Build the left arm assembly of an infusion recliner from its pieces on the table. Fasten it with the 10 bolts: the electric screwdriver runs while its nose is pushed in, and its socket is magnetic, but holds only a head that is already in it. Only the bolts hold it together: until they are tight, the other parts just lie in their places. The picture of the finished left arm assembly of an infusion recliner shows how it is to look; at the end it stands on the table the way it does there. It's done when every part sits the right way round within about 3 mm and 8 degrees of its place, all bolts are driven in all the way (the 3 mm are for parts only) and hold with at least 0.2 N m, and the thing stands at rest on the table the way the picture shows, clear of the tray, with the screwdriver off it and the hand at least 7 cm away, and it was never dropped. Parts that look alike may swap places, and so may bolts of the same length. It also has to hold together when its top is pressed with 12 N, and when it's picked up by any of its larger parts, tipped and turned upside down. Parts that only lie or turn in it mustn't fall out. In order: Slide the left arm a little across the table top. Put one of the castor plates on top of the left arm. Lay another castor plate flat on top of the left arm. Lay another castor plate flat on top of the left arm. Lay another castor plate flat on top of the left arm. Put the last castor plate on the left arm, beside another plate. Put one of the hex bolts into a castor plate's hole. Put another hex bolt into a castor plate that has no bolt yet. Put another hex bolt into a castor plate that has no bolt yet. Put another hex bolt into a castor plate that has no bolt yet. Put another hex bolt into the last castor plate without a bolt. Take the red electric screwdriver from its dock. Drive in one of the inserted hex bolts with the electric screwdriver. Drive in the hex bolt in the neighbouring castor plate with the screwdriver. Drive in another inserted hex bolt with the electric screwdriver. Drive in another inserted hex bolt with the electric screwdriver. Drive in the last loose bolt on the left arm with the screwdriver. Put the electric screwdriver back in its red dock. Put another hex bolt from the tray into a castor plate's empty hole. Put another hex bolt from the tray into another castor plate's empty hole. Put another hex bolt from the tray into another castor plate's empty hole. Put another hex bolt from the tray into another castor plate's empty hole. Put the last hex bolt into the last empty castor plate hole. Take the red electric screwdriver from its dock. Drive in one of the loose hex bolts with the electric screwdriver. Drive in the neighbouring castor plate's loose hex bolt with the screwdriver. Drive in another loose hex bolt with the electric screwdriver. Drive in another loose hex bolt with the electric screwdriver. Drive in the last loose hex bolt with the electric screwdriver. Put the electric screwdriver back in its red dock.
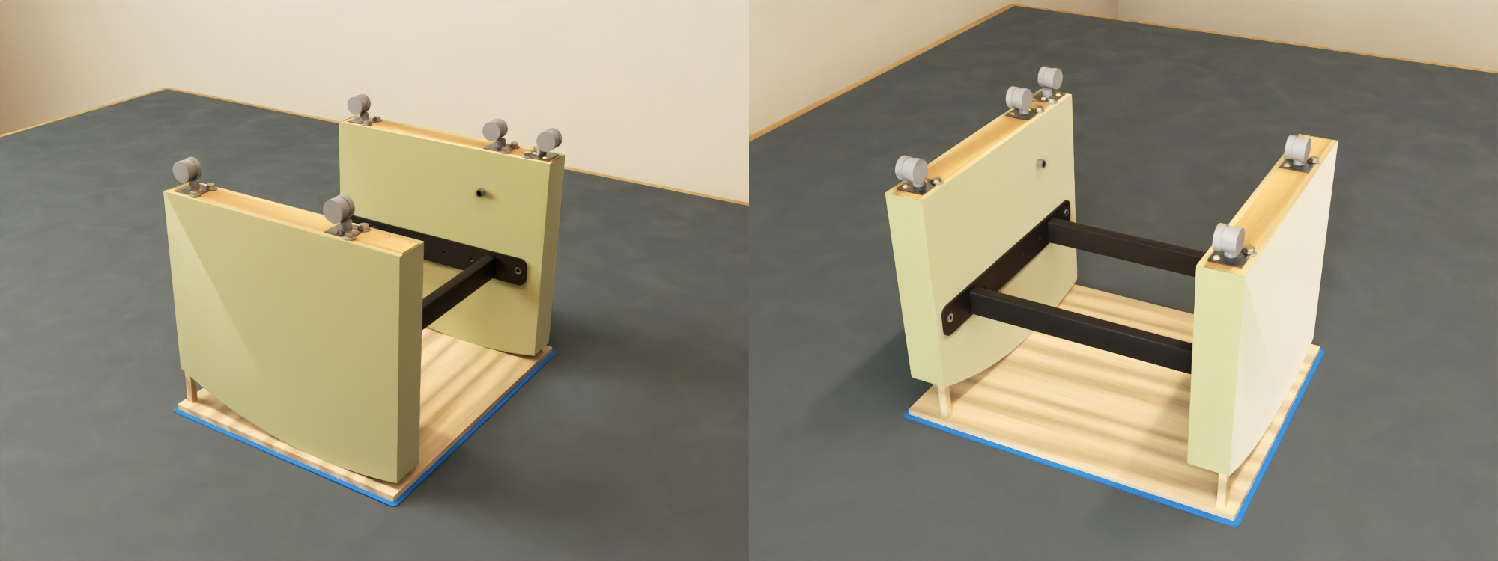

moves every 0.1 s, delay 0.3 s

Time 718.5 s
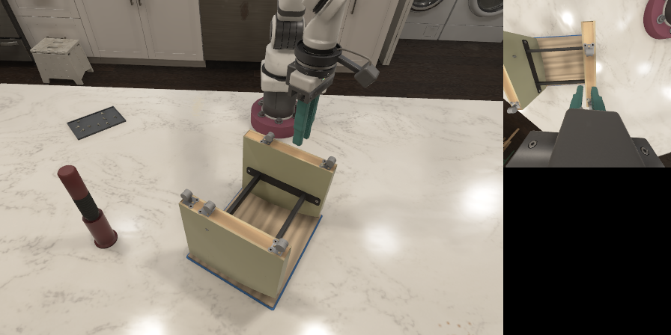C546 R521597362500600499567501574015

R454506527501524501500
R454506528501524501500
R454506529501524501503
R454506527501524502500
R454507526502524502496
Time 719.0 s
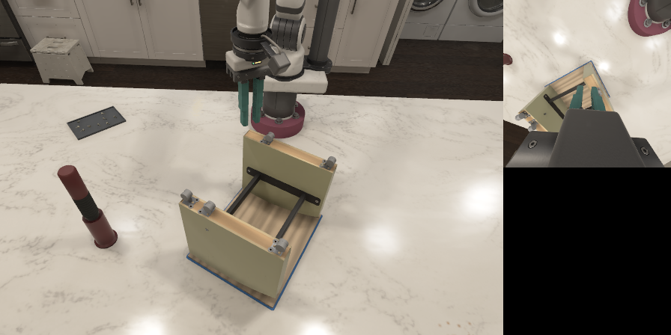C546 R497599376501600499592499538015

R455508527501524501500
R455509528501524501500
R456511529501523502500
R455514528501523502500
R454516527501524502500
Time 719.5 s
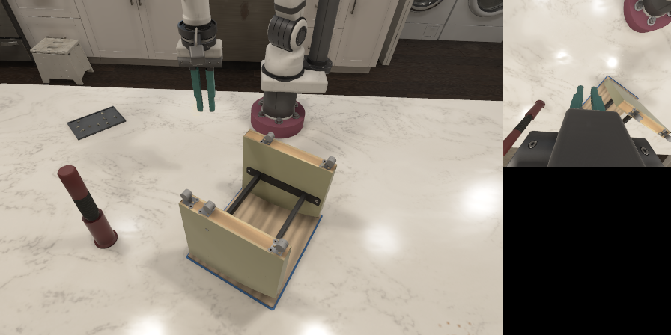C546 R473602391501600499600499495014

R453516527501524501500
R452515527501524501500
R453515527502524502500
R456515527502524502500
R457516527501524502500
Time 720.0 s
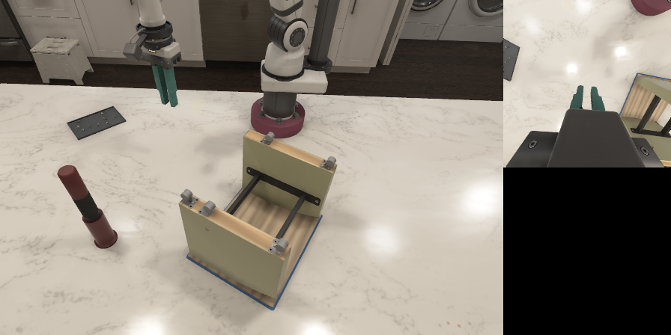C546 R449610406502600499588498453014

R456516526501524502500
R455518525501524502500
R455519524501524502500
R456519524500524501500
R455518526500523501500
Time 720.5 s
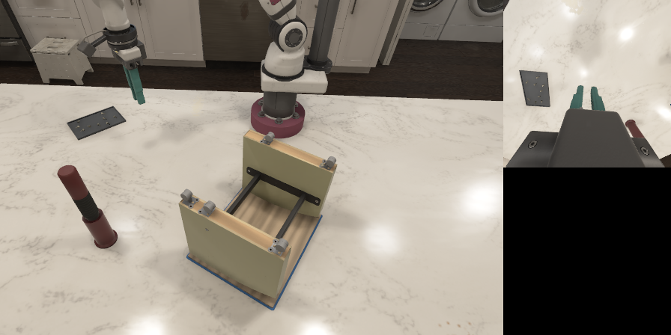C546 R426618420501600500560500420014

R456518527501522502500
R459520526501522502500
R461523524501522502500
R463526523501520502500
R467529521500518502500
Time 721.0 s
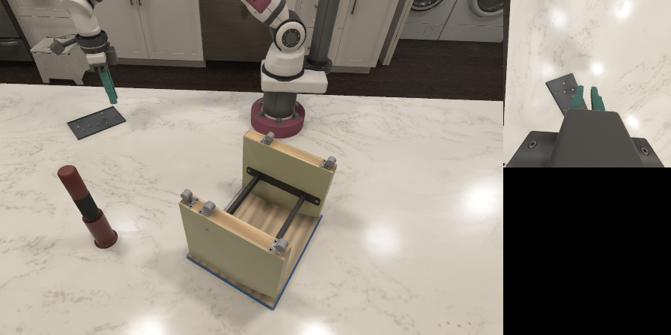C546 R403628434502600500522500402014

R473530517500514502500
R480527512500510502500
R488522506
R495515502501502501500
hold
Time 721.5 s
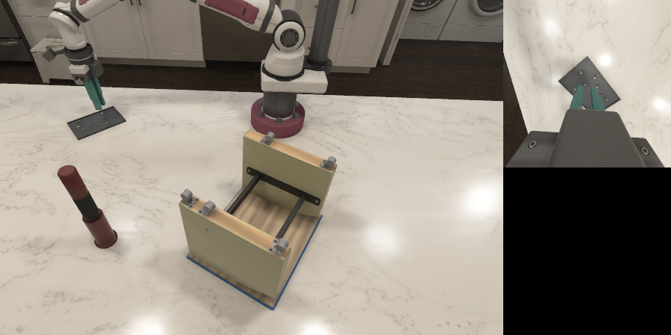C546 R387642445502600500490500400014

R499502500500500501500
hold
hold
hold
hold
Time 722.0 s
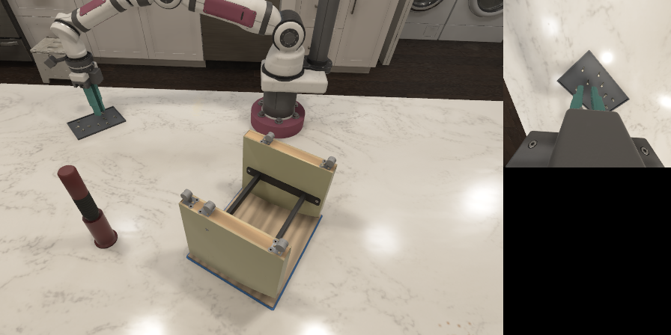C546 R385647446501600501487501401014

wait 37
R500502500
R500505500
R500508500500501500500
R500510500
R500509500
R500507500
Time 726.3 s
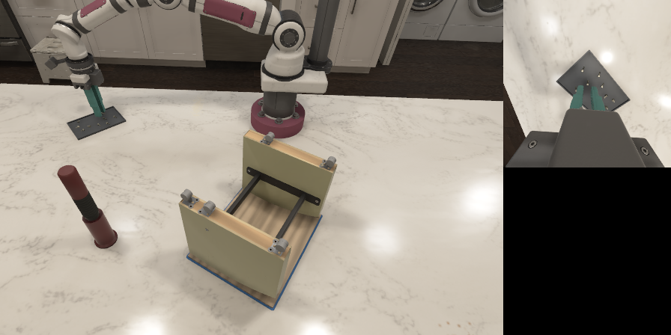C546 R385649446500600501487501401014

hold
R501502500
hold
hold
R500501500
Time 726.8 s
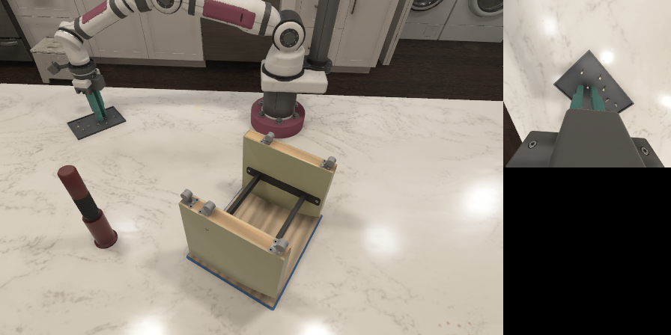C546 R385652446500600501486501401014

R500501500500500500486
R500501500
hold
hold
hold
hold
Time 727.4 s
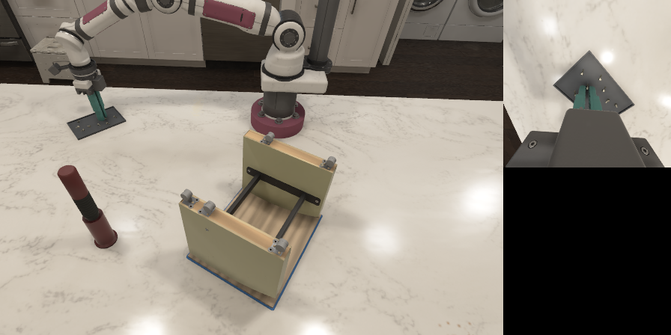C546 R385653446500600501486501401006

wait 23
R500496499
R501490499
R507483493499494498500
R515478485497487495500
R525477477496480493500
R534479472494475491500
R539481469493473490500
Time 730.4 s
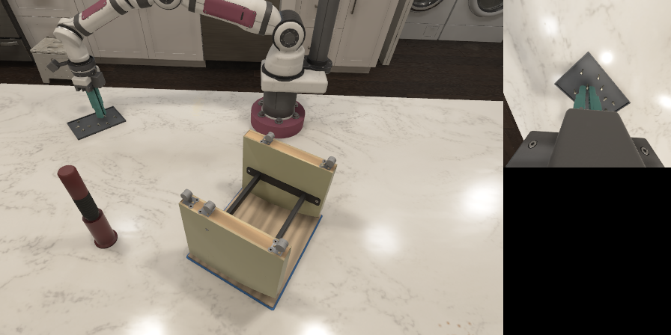C546 R386649444501600500490500401006

R540482468493472490500
R539483469492472490500
R538483471491472490500
R538482473490473491500
R538481474489473491500
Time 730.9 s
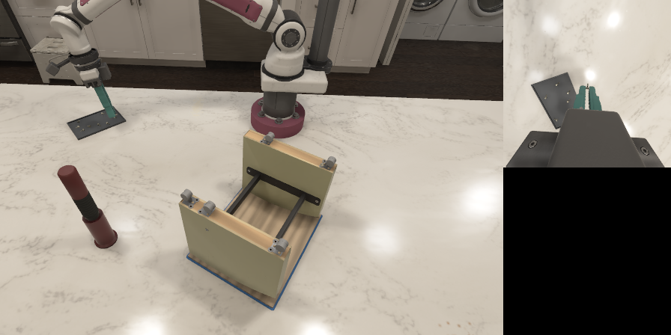C546 R403638430516599494532489406006

R539481473489473491500
R540481472489473490500
R541481473488473490500
R543481475487474490500
R544481476486474491500
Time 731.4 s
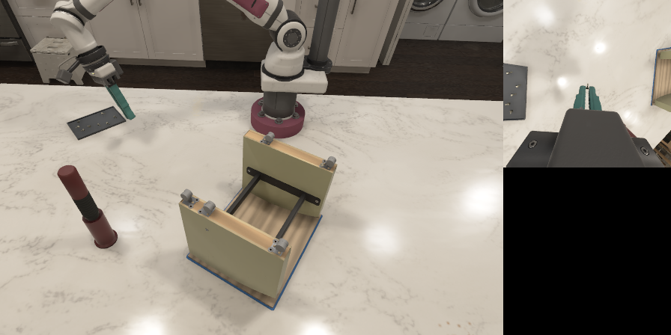C546 R423628415534594489570468436006

R544482476485475490500
R544482476485475490500
R545480477484476490500
R544480478484476490500
R542481477483477490500
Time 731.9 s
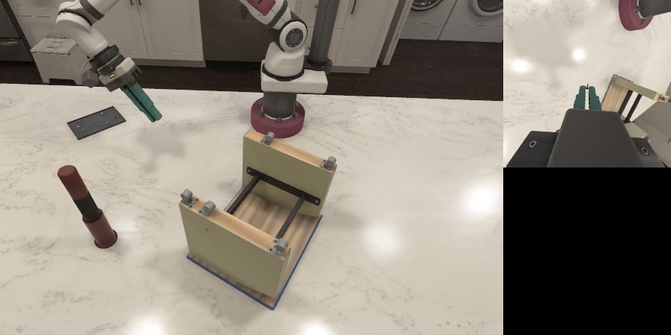C546 R445618401552584489583446485006

R542481476482477489500
R542481477482478489500
R543480478481479489500
R544479479481479488500
R544480480480480488500
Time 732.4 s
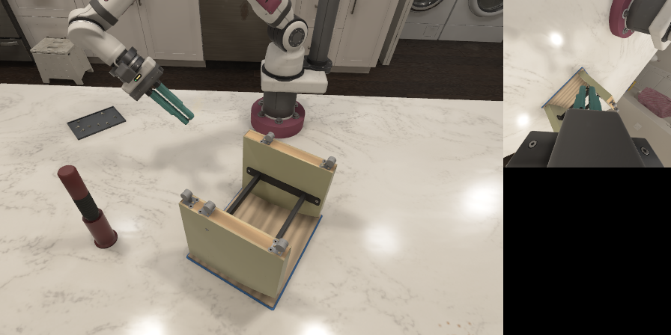C546 R468608388569572492569438537006

R544483481479481487500
R544486482479482487500
R543488482479482487500
R543490481478483486500
R544492480477485485500
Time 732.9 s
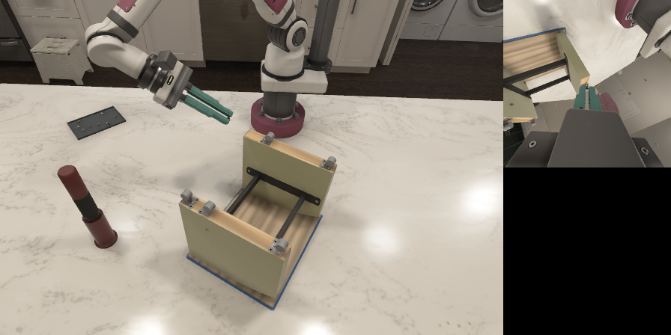C546 R491598377583555499535449578006

R544498480477487485500
R541506481478488486500
R530514486483491489500
R517521493490496494500
R508520498495499497500
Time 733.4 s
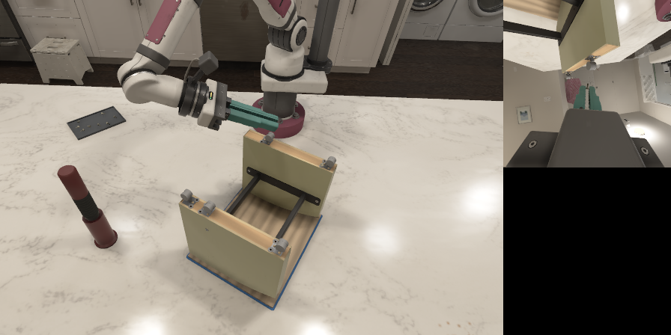C546 R514594367593535507499482598006

R504515500
R502509500
hold
hold
hold
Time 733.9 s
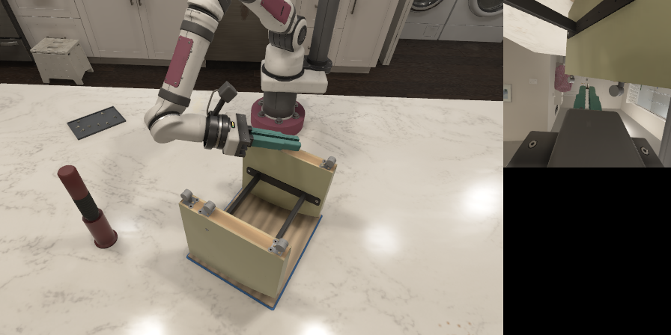C546 R524602363596526510490500599006

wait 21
R500501500499500500500
R500502500498500500500
R500503500497500500500
R500503501497500500500
R500502501
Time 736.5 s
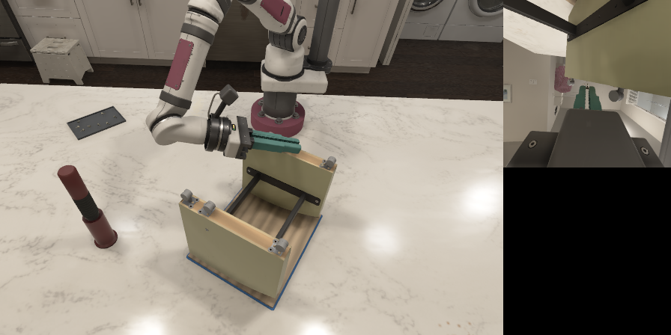C546 R524603363596527510490501599006

hold
R500501500
hold
hold
R500501501500500500515
R500501501500500500514
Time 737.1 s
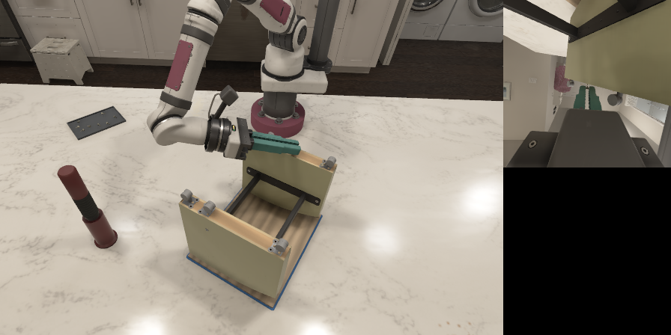C546 R524605363596527509490504599006

R500500500
hold
hold
R500500500499500504500
R499500499499500510500
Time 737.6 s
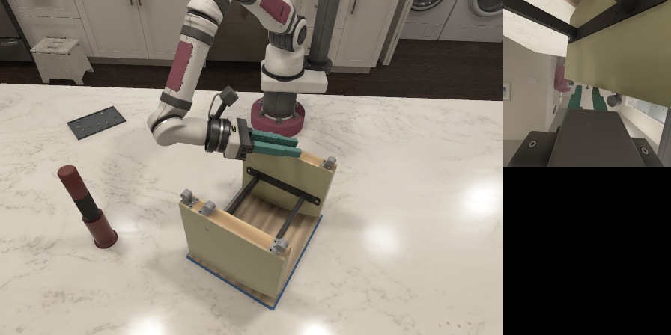C546 R524605363596527509490504599020

R499499499499500517500
R498498500498500522500
R498497501497501528500
R498497500497501532500
R497498500497500534500
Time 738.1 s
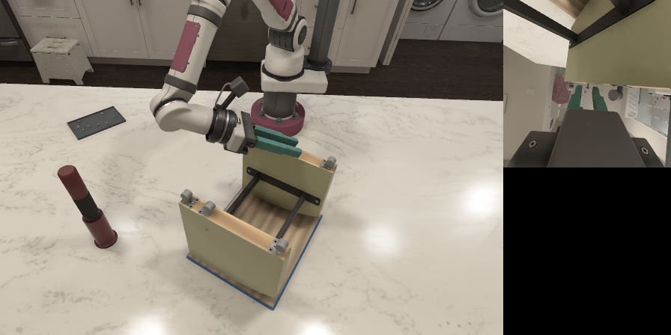C546 R524605363589544509489503599020

R497498500497500534500
R497498500496500534500
R497498500496501533500
R497498500497501530500
R498498499498501526500
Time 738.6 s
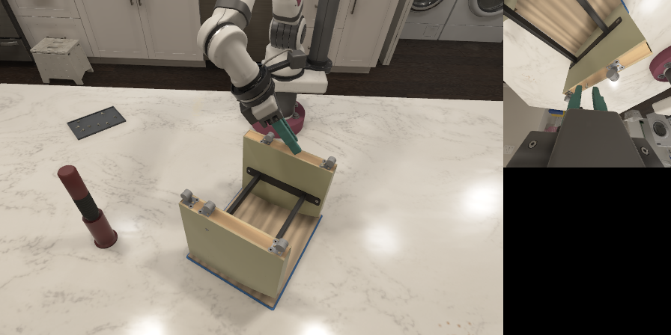C546 R522604363549587505488501599020

R500499499498501519500
R501499499498500513500
R500499500499500507500
hold
R500500500
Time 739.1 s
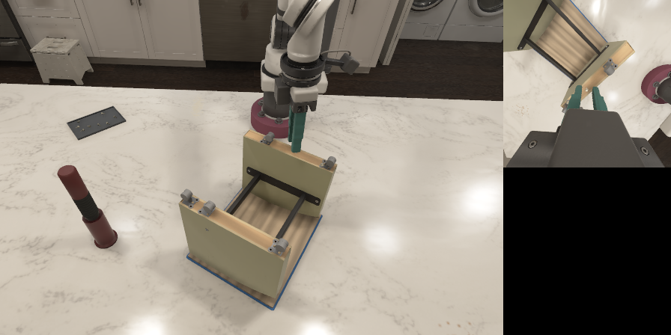C546 R521603363504600500489501599020

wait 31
R500501500
R500502500
R500504500
R500506500
R501506500
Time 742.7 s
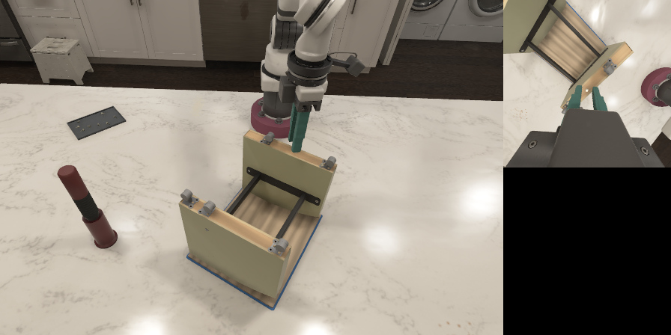C546 R521603363500600499489501599020

R501505500
R500504500
R500503500
hold
hold
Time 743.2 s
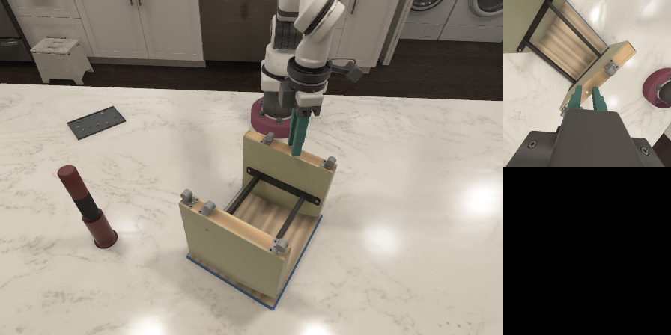C546 R522606363500600499489501599020

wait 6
R500500500500500500480
hold
hold
hold
hold
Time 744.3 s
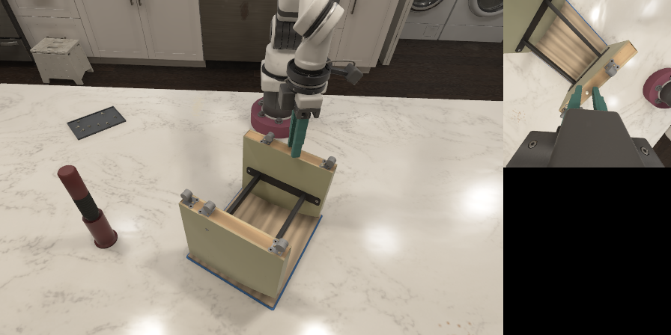C546 R522606363500600499489501599017

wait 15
R500499501
R500494502
R497490503500504500500
R490488505501511500500
R481487507501519500500
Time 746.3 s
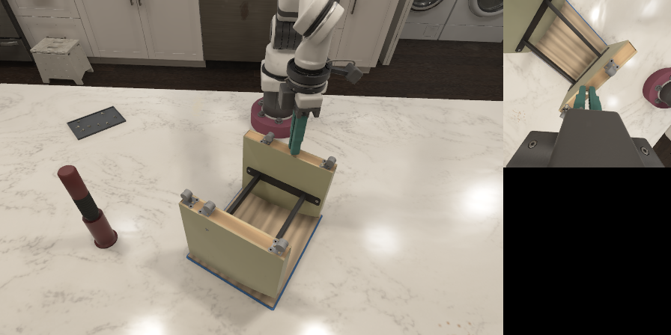C546 R522606363500600499489501599006

R473489511500526500500
R470493514500530500500
R471497515501530501500
R476501512501526501500
R485509508501517501500
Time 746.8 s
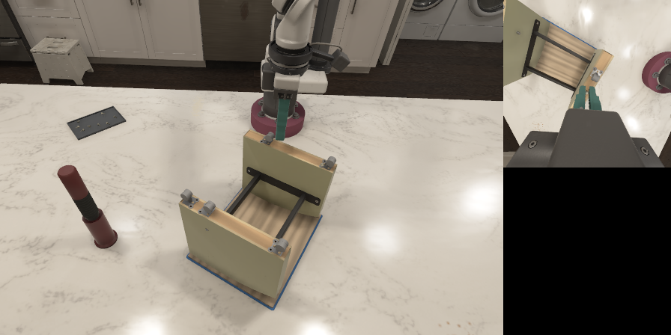C546 R513600367501600499521501598006

R492514505501509501500
R497513502
R500509500
R500505499
R500501500
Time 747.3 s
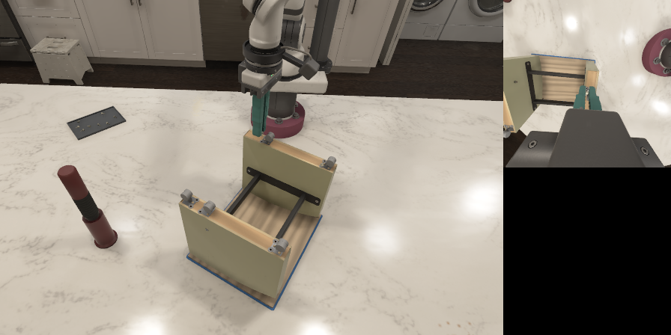C546 R504603372500600500552500586006

hold
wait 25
R500501500
R501502500
hold
R501501500
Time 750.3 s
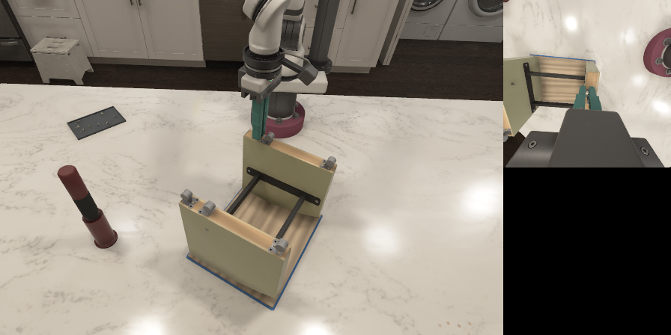C546 R504605372500600500552500586006

R501502500
hold
R500501499
R500501499
hold
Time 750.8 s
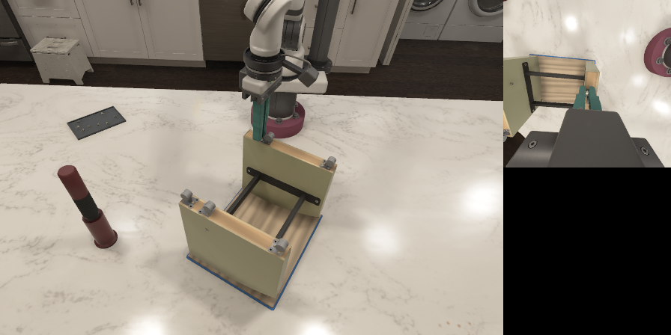C546 R504606372500600500552500586006

R501501500
hold
R500501501
R499501501
hold
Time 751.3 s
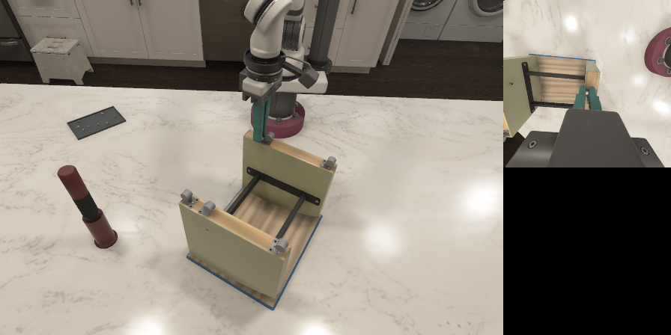C546 R504606372500600500552500586006

hold
R499500499
R500500499
R500501500
hold
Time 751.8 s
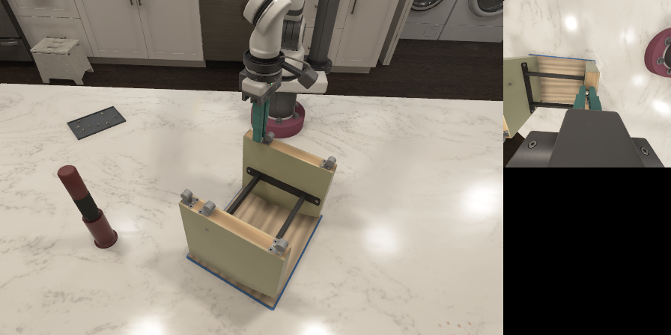C546 R504607372500600500552500586006

hold
hold
hold
hold
hold
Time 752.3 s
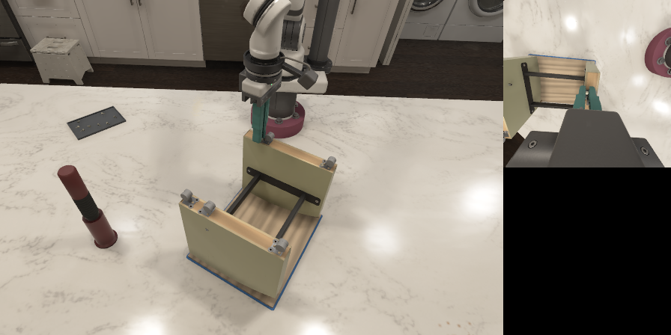C546 R504607372500600500552500586006

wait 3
R501501500
hold
R501501499
R500501499
R500502500
R500502500
hold
hold
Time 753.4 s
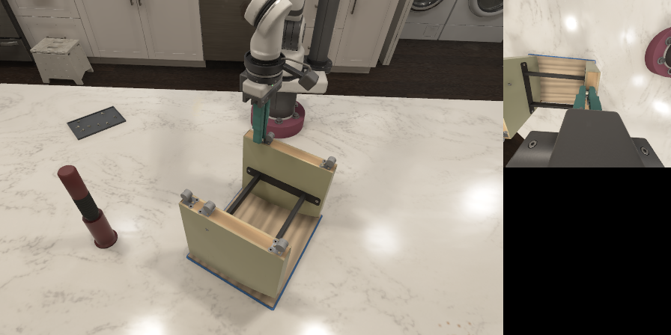C546 R504607372500600500552500586006

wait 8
R500503499
hold
R501502499
R502502500
R501502501499500500500
hold
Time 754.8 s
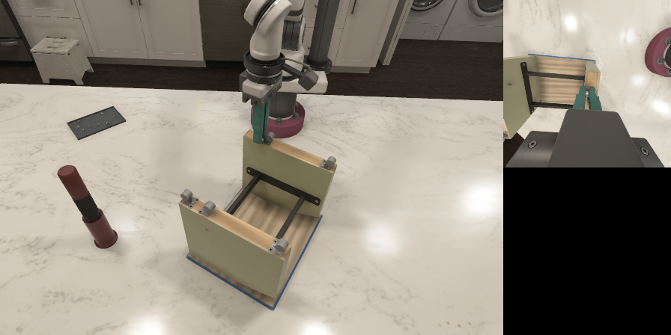C546 R504607372500600501552499586006

R500503501
R499503500
hold
hold
hold
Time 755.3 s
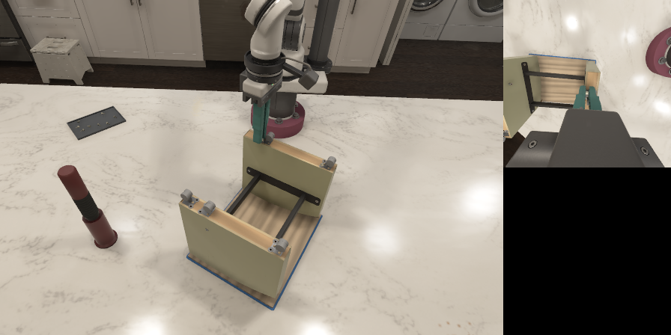C546 R504607372500600499552501586006

hold
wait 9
R500502499
hold
R501503500
hold
